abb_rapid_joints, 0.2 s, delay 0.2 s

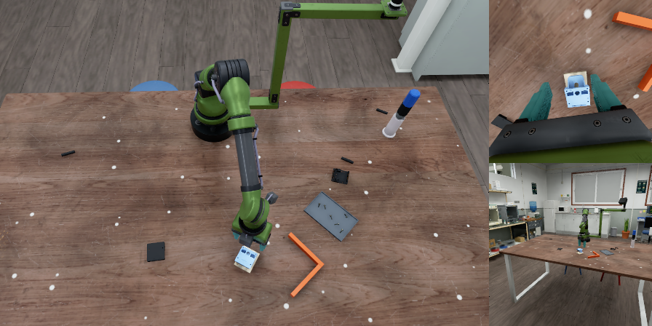R joints -18 38 -8 86 -12 67 18, 474 107 79, 0 0 -100, 47 88 0, 68. Camera 773 56 1013, -51 4 -86, 4 100 2
MoveAbsJ [-18.4,37.9,-8.2,85.6,-12.3,66.9,18.1], vmax, fine, tool0;
g_MoveTo 67.9;

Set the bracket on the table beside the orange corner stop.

MoveAbsJ [-15.8,42.4,-9.2,71.6,-15.5,78.7,14.1], vmax, fine, tool0;
